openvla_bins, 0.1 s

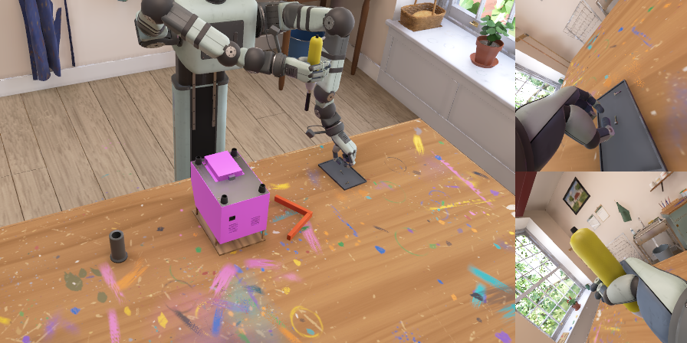R 189 -289 1544, 94 -20 29, 35 61 -71, 0, tips 12 48 97, 18 37 103, 4 32 100, -10 37 100. L 287 -20 1936, -1 81 59, -77 -38 52, 4, tips 14 -27 91, 15 -51 91, 5 -37 62, -8 -34 56. Base. Camera 1218, 7 -77 -63

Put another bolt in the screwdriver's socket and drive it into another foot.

128 128 128 128 128 128 1 128 128 128 128 128 128 128 128 128 128 128 128 128 128 129 127 147 144 13 128 128 128 128 128 128 128 128 128 128 128 128 128 128 128
